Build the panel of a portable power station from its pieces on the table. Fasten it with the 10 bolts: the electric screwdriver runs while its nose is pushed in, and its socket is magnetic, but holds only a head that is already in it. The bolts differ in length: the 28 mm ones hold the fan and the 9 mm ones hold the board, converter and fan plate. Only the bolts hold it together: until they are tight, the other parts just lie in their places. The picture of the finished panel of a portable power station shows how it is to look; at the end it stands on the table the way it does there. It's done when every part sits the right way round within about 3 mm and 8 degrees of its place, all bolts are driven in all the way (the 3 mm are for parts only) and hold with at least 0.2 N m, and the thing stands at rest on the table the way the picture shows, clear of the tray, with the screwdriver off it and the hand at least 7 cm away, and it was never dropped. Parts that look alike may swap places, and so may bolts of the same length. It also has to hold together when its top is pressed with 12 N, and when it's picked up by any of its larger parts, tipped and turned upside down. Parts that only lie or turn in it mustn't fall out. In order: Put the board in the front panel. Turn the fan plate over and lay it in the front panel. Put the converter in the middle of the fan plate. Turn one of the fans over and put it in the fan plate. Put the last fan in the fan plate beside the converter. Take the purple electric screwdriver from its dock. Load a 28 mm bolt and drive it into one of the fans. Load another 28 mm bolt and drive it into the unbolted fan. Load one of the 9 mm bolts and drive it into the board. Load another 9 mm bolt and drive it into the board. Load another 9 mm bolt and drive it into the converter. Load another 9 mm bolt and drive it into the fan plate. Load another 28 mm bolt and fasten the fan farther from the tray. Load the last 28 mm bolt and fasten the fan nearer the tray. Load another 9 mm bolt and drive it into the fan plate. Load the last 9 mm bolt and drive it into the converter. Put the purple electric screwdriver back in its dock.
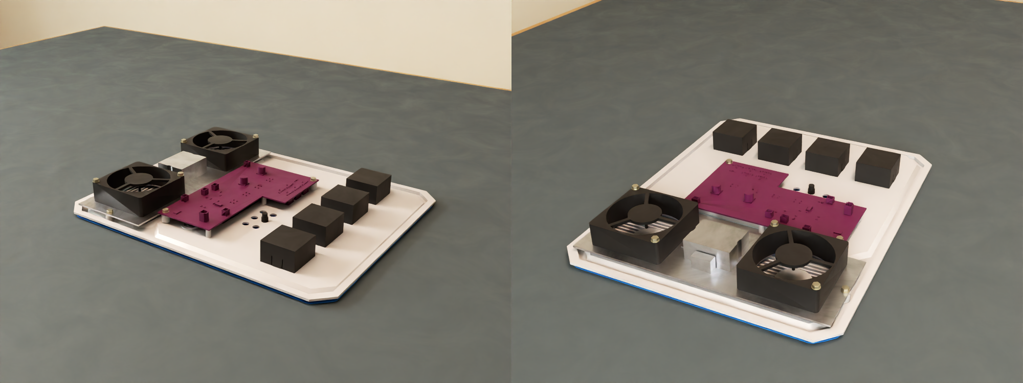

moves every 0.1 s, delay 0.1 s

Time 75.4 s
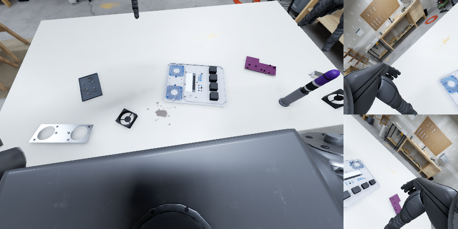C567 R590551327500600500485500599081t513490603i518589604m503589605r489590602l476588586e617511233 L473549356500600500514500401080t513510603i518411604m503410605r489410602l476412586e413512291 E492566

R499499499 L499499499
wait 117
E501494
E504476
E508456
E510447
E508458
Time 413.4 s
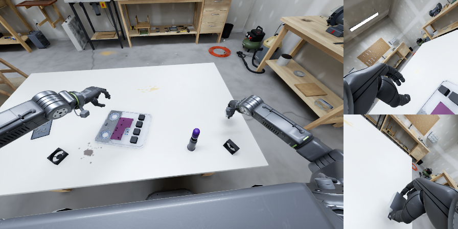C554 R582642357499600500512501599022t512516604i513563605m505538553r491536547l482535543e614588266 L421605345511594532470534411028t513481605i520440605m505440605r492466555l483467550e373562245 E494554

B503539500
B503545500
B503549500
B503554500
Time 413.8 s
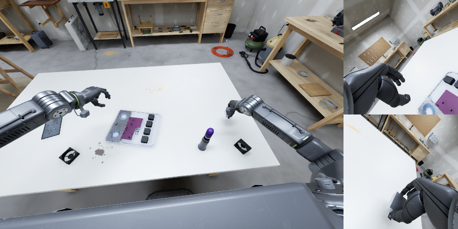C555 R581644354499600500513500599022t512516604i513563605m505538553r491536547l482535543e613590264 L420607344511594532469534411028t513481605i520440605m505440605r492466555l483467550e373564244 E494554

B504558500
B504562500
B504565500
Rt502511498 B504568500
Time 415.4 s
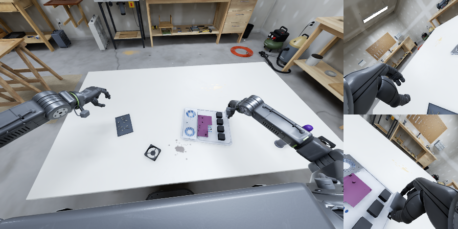C555 R581645353500600500514500599022t513516604i513563605m505538553r491536547l482535543e613591262 L420608344512594532468534412028t513481605i520440605m505440605r492466555l483467550e373564246 E494554

B504561500
B504557500
B503552500
B503547500
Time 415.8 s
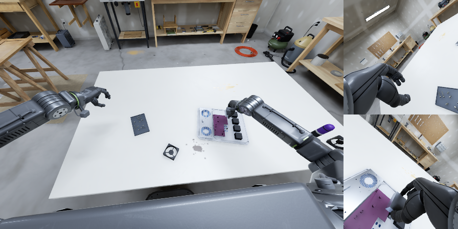C554 R579641358500600500513500599022t513516604i513563605m505538553r491536547l482535543e612587268 L418604348512594532469534411028t513481605i520440605m505440605r492466555l483467550e371561249 E494554

B503542500
B503537500
B502532500
B502526500
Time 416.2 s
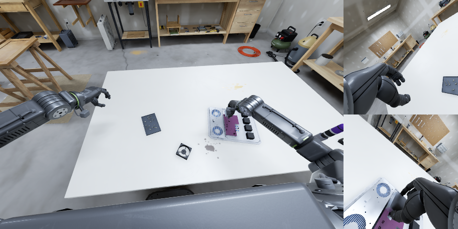C554 R583643359500600500513500599022t513516604i513563605m505538553r491536547l482535543e615589268 L422607348512594532469534411028t513481605i520440605m505440605r492466555l483467550e375563248 E494554

B501520500
B501514500
B500508500
hold
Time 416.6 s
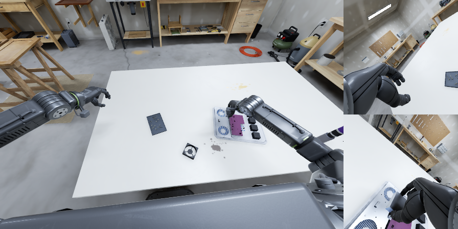C554 R584637359500600500513500599022t513516604i513563605m505538553r491536547l482535543e615583268 L423600348512594532469534411028t513481605i520440605m505440605r492466555l483467550e374557249 E494554

hold
hold
hold
hold
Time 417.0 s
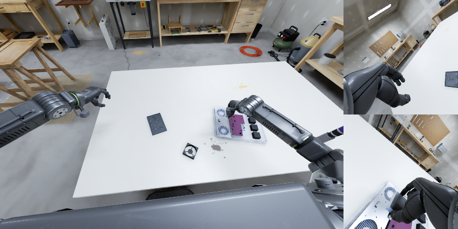C554 R583637359500600500513500599022t513516604i513563605m505538553r491536547l482535543e613583268 L423600349511594532469534411028t513481605i520440605m505440605r492466555l483467550e373557249 E494554

hold
hold
hold
hold
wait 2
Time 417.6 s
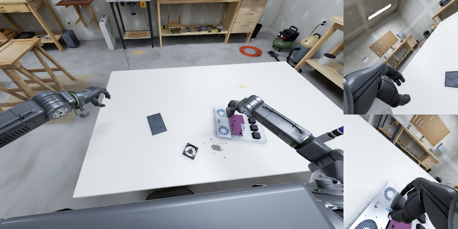C554 R583637359500600500513500599022t513516604i513563605m505538553r491536547l482535543e614583268 L423600349512594532469534411028t513481605i520440605m505440605r492466555l483467550e373557249 E494554

hold
hold
hold
hold
hold
hold
hold
hold
hold
hold
hold
hold
hold
hold
hold
hold
hold
hold
Rt501510498
hold
hold
Rt501511498
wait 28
R500503500
R500511502
R499522503
R499532503
